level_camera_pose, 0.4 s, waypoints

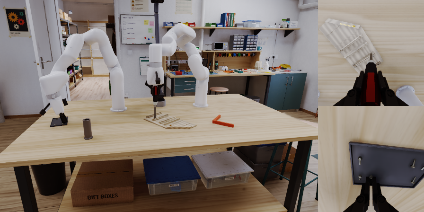R -601 454 1193, 20 97 11, -46 0 89, 5. L -22 283 1225, 0 100 -1, -98 0 -17, 28. Camera 1245, 0 30 96, 100 0 0
R350614548520597511454500589005 L494571556500600499402500483028

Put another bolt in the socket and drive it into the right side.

R348614547513599507454500589008 L494571556500600499401500483000
